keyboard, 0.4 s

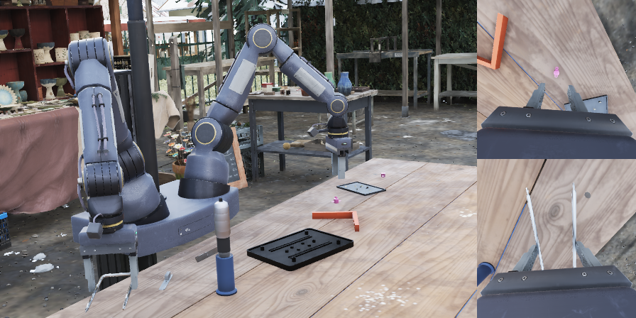R -290 510 1212, 0 100 -1, -100 0 -3, 78. L 296 485 1957, 0 100 1, -19 -1 98, 45. Base. Camera 583, -1 21 98, 100 6 0

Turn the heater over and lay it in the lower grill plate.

R> d34 w80 q19 x17
